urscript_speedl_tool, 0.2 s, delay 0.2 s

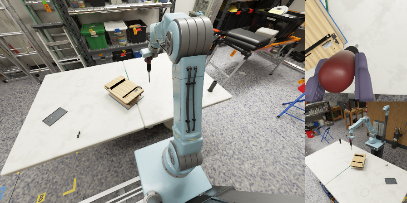R -13 365 669, -21 91 36, 87 1 49, 34. Base. Camera 708, 0 78 62, 100 0 0

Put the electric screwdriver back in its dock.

speedl(in_tool([-0.087, 0.217, -0.047, -0.14, -0.03, 0.23]), a=5)
rq_move(164)
set_base([0.000, 0.000, 0.00])
